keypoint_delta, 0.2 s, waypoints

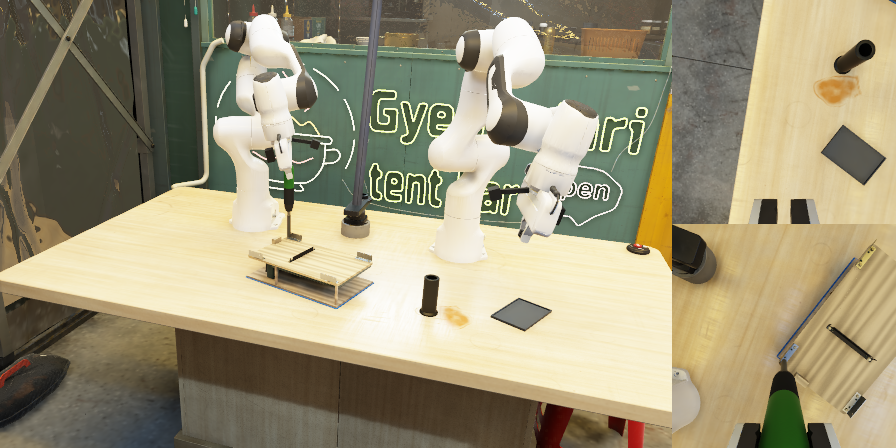R -123 440 1631, 24 97 3, 7 1 -100, 30. L 416 427 1140, -25 97 3, 13 0 99, 8. Camera 717, 1 34 94, 100 -3 0

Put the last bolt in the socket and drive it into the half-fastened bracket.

R499500505502501467498499527 L500500500501500504500500495
